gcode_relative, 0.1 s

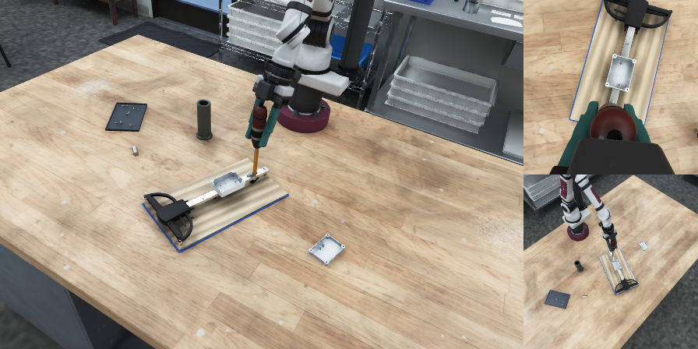R 368 33 913, 35 -8 -93, -21 -98 1, 32. Camera 1030 378 1448, -68 -33 -66, -50 86 8

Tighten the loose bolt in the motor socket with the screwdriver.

G91 G1 X0.0 Y0.0 Z0.0 A0.0 B0.0 C0.0 S0.1
